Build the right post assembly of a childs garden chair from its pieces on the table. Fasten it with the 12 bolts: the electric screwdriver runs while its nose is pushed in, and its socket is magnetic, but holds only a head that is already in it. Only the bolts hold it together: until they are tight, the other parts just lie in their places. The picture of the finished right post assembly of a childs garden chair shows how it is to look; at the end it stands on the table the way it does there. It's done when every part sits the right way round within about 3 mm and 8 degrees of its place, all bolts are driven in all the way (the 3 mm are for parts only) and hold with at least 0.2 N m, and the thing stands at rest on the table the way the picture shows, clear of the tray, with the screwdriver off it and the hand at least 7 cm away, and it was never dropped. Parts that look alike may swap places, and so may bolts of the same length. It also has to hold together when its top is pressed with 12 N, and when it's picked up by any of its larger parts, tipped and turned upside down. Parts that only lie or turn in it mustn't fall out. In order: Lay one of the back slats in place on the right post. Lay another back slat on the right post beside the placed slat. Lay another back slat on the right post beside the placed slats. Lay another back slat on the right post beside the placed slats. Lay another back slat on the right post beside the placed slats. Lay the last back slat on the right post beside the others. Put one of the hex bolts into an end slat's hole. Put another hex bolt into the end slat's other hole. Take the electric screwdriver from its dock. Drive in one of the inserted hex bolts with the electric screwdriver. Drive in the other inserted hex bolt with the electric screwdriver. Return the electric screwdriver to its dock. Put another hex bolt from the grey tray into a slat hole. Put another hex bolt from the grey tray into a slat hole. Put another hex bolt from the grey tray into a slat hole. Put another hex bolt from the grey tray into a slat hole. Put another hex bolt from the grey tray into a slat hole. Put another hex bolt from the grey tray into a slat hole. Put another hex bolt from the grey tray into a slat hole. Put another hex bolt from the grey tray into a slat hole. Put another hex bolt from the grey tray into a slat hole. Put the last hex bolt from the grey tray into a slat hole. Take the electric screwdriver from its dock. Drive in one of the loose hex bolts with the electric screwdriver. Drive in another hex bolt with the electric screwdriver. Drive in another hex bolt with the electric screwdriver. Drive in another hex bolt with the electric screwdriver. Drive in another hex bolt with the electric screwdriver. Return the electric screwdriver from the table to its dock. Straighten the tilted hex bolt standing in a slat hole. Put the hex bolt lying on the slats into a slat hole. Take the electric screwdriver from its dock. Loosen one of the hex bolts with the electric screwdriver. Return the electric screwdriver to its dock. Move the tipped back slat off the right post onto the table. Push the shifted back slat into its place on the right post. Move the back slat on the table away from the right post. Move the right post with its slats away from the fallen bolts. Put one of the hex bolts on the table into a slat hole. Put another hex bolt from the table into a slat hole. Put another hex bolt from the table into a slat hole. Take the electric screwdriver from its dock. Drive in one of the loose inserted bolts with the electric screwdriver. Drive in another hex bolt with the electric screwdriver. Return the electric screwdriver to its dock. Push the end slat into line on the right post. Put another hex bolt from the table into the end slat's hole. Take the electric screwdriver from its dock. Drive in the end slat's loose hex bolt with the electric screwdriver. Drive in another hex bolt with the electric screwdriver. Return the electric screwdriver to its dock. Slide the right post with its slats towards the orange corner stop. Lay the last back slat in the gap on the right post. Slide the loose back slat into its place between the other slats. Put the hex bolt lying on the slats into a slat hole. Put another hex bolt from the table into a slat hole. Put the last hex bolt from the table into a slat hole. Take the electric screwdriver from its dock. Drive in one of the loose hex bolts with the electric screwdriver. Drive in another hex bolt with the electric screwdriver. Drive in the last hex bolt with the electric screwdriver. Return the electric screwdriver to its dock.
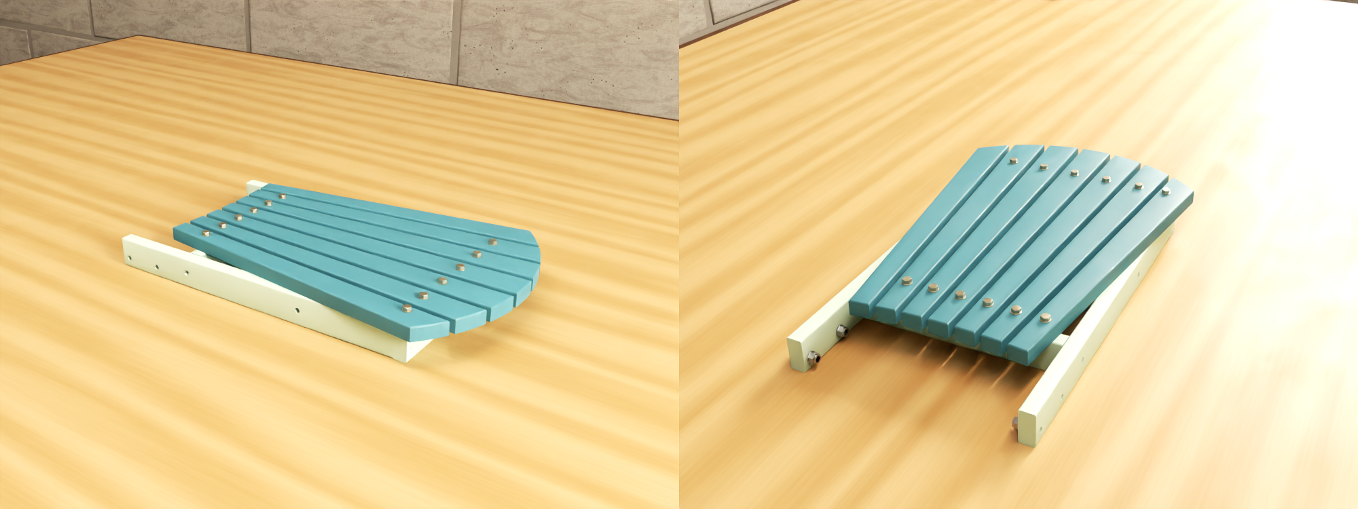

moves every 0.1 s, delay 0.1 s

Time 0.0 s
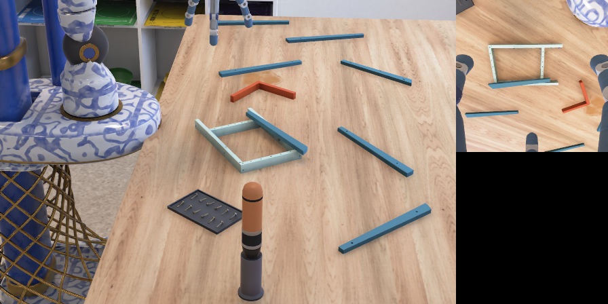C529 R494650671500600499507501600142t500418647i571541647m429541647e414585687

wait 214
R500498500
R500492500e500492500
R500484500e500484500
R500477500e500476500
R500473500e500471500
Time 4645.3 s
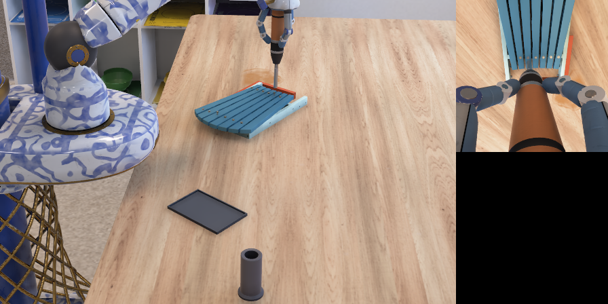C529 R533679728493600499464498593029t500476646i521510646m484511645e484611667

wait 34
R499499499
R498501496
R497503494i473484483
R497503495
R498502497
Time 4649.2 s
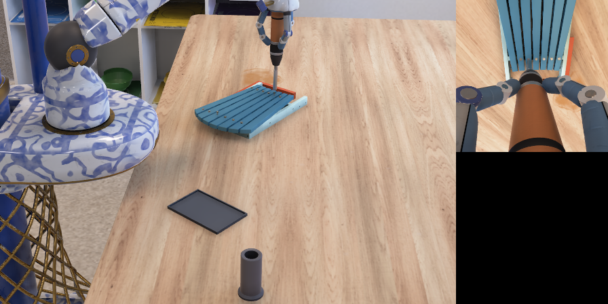C529 R533680726493600499464498593029t500476646i521510646m484511645e484609665

R498501499
R499500499
R500500500
R500500500
hold
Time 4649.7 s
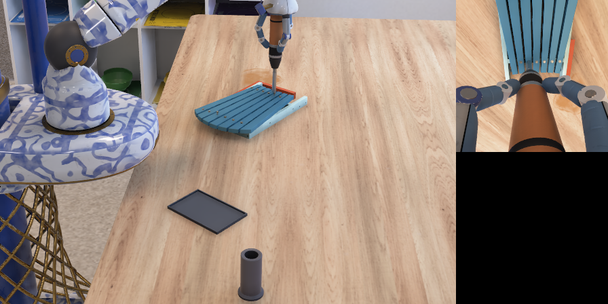C529 R532682726493600499464498593029t500476646i521510646m484511645e484609665

hold
hold
hold
hold
hold
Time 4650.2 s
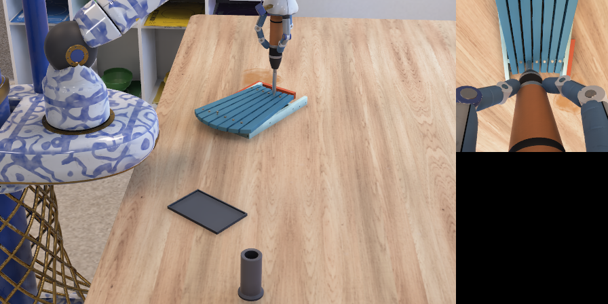C529 R532682726493600499464498593029t500476646i521510646m484511645e484609665

R500500499
R500503499
R500505500
R499506499m522484484
R499507499
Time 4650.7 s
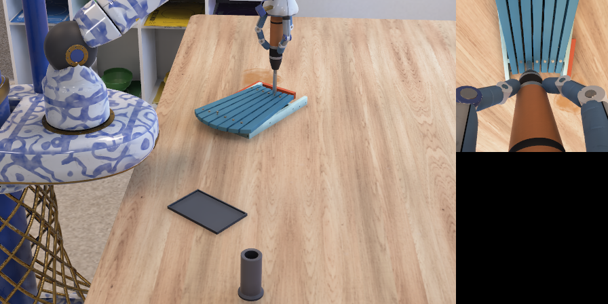C529 R533683726494600500464498593029t500476646i521510646m484511645e484609665

hold
R500505500
R500506500
R499507499
R499507499i473485483
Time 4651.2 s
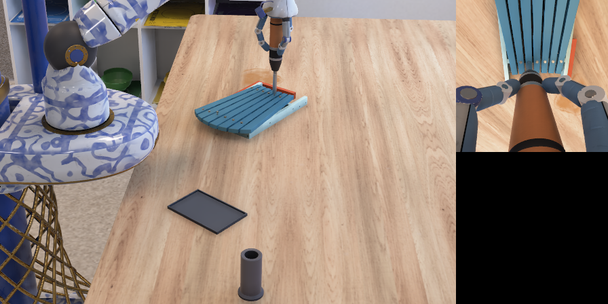C529 R532683726494600500464498593029t500476646i521510646m484511644e484609665

R500508500
hold
hold
hold
hold
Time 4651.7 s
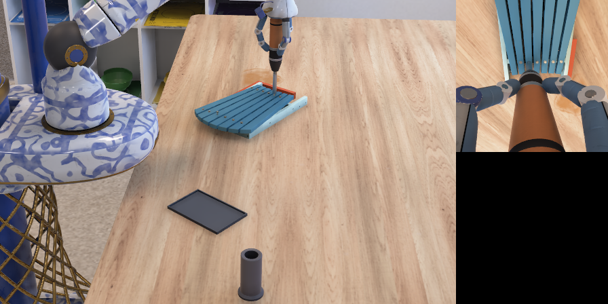C529 R532684726494600500464498593029t500476646i521510646m484511644e484609665

hold
Rm522485485
Re497499504
hold
R499509500
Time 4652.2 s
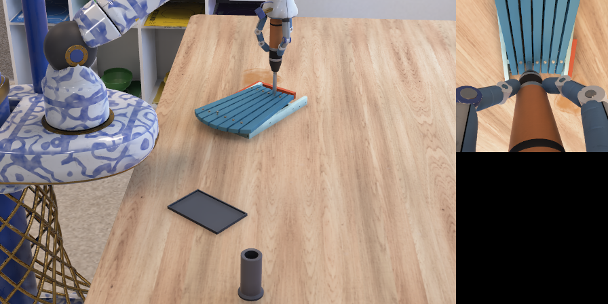C529 R532684726494600500464498593029t500476646i521510646m484511644e483609666

R500511499
R500513499t500521489i473487483m522486485
R500514500t500521490
R500515500
Ri473486484
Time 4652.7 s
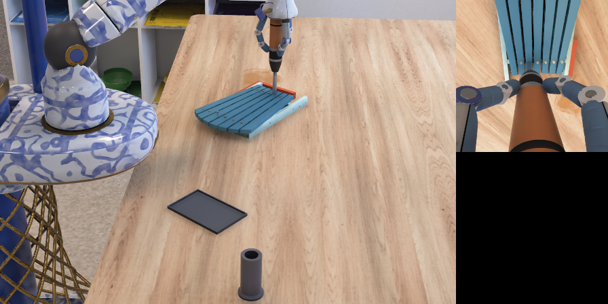C529 R532684726494600500464498593029t500476645i521510645m484511644e483609666

R499516500
hold
hold
R500516500
hold
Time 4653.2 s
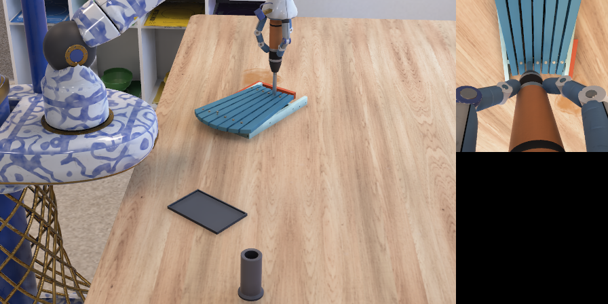C529 R532685726495600499464499593029t500476645i521510645m484512644e483609666

R500516500
hold
R500516500
hold
R500517500
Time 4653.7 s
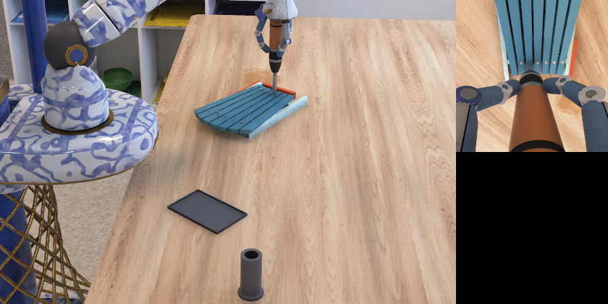C529 R532685726494600499464498593029t500476645i521510645m484512644e483609666

hold
hold
hold
hold
hold
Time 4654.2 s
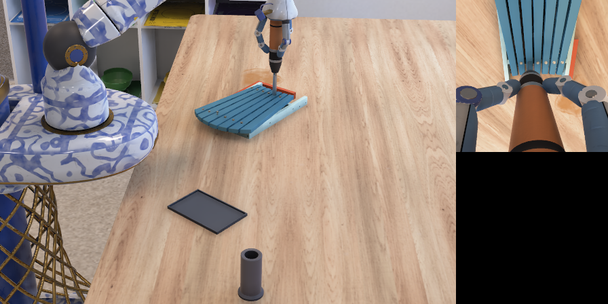C529 R532685726494600500464498593029t500476645i521510645m484512644e483609666

hold
hold
R499517500
hold
hold
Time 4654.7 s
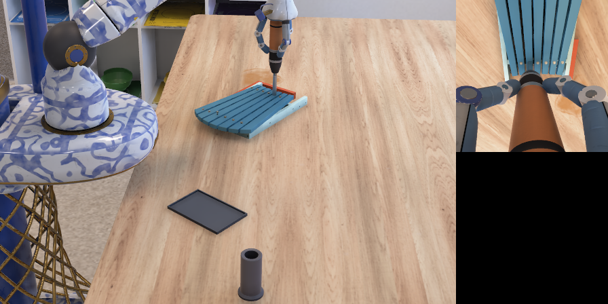C529 R532685726495600500464498593029t500476645i521510645m484512644e483609666

R500516500
hold
R499517500
hold
hold
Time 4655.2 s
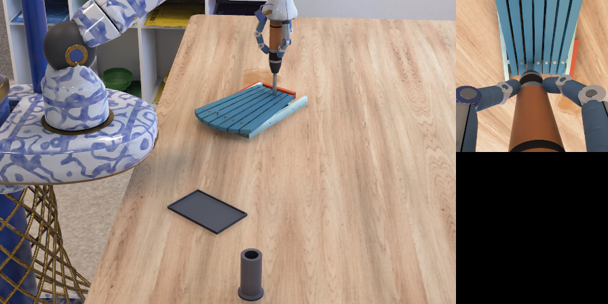C529 R532685726495600499463499593029t500476645i522510645m485512644e483609666

hold
hold
hold
Re496501508
hold
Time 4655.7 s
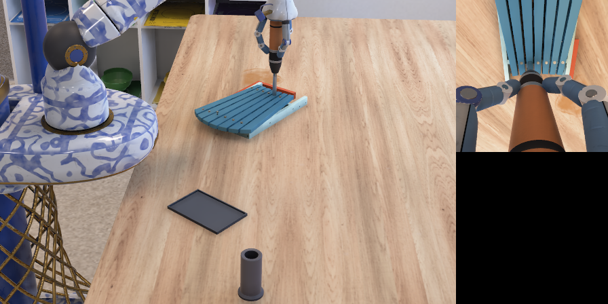C529 R533685726495600500464498593029t500476645i522510645m485512644e482608667

hold
hold
hold
hold
hold
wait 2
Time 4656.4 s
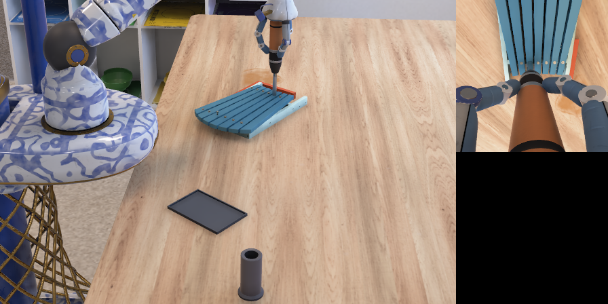C529 R533685726495600500464498593029t500476645i522510645m485512644e482608668

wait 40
R499515500
R499510500
R498505502499500500500
R492502506496500496500
R487501511492500492500
R484502513490500489500
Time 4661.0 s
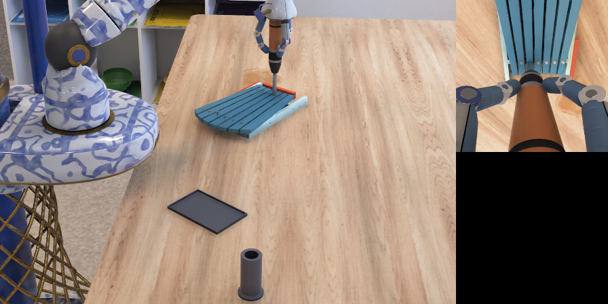C529 R532685727497600497464501593029t500476645i522510645m484512644e480606669

R483504514490500489500
R484505513490500489500
R485506512491500490500
R490504507494500494500
R496500502
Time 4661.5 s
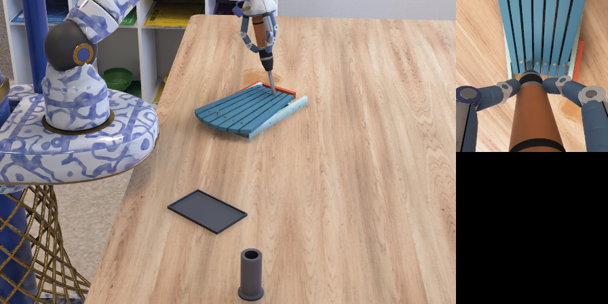C529 R524686732518597481466524591029t500476645i521510645m484511644e470602678

R499497500m523486485
R499494499
R496489495501500502500i474485484
R491486489502500503500
R485490482504500504500
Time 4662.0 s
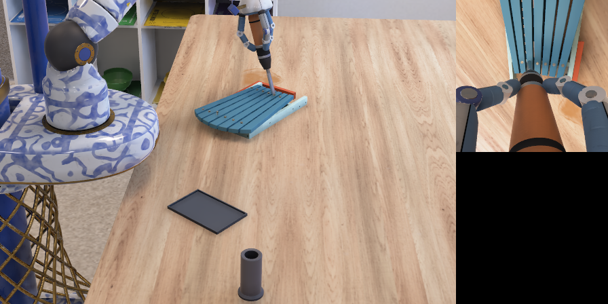C529 R522683732519596480466525591029t500476645i521510646m484512644e468599677

R480493477504500505500m523486485
R475495472505501507500
R473495469505501507500
R473495468505500507500
R474495469505500507500
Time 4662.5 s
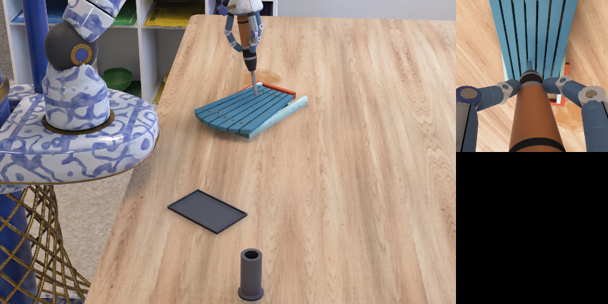C529 R511681718509599488465514593029t500476645i521510646m484512644e463584661

R475496472505500507500
R478496474504500507500
R480496476504500506500i473484484
R482497478503500505500
R484498482503500504500
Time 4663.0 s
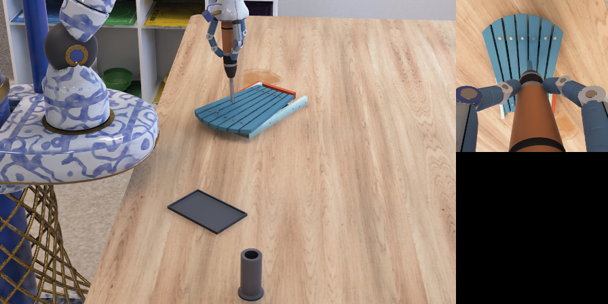C529 R501679705499600496464504593029t500476645i521510646m484512644e459576651

R487499486502500504500
R491501490502500503500
R494503493
R496502496i473484483
hold
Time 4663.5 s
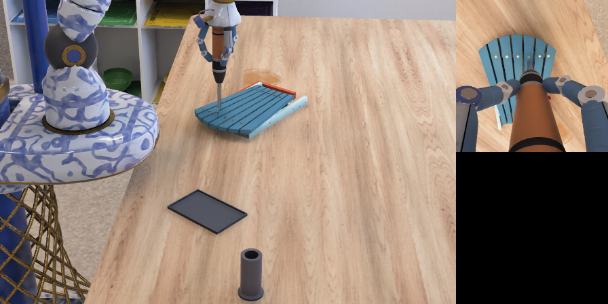C529 R495680698494600499463498593029t500476645i522510646m484512644e455573645

hold
hold
hold
hold
Rm523486485
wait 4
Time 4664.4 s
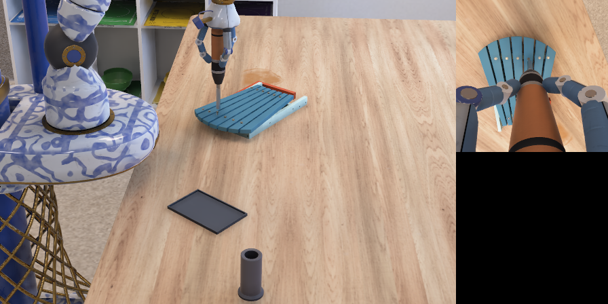C529 R495680697494600499464498593029t500476645i522510646m484512644e455573645

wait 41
Ri473483483
hold
hold
Ri473484483
hold
hold
hold
hold
hold
hold
hold
hold
hold
hold
hold
hold
hold
hold
hold
hold
hold
hold
hold
hold
Rm522485485
hold
hold
hold
hold
hold
hold
hold
hold
hold
hold
hold
hold
hold
hold
hold
hold
hold
hold
hold
hold
R500498500
R500497500
R501495500
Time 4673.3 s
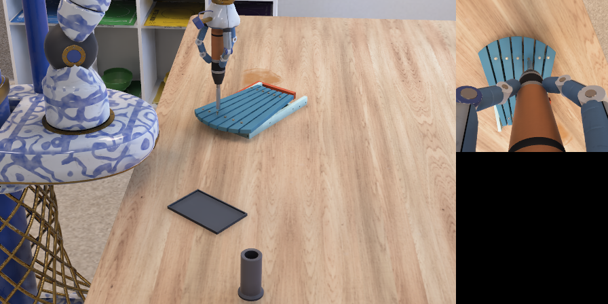C529 R495680697494600499464498593029t500476645i522510646m485512644e455573645

R501494499
R501495499
hold
hold
hold
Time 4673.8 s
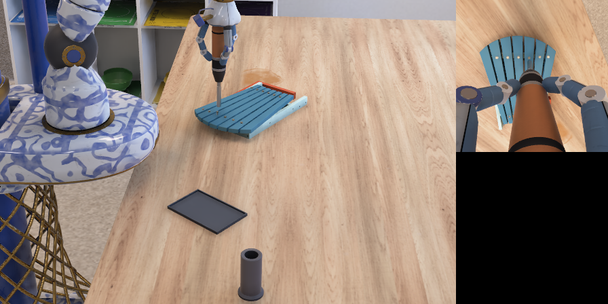C529 R495679697494600499464498593029t500476645i522510646m485512644e454573645

hold
hold
hold
hold
hold
hold
hold
hold
Ri472485483
hold
hold
Rt500520491
hold
Ri473484482
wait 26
R498501498
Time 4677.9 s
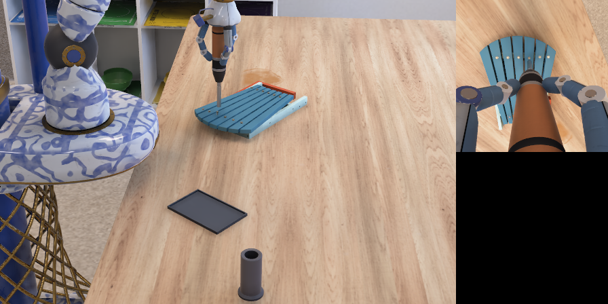C529 R495679697494600499464498593029t500476646i522510646m484512644e455573645

R496503496
R496503496
R497502497
R499502498
R500501499
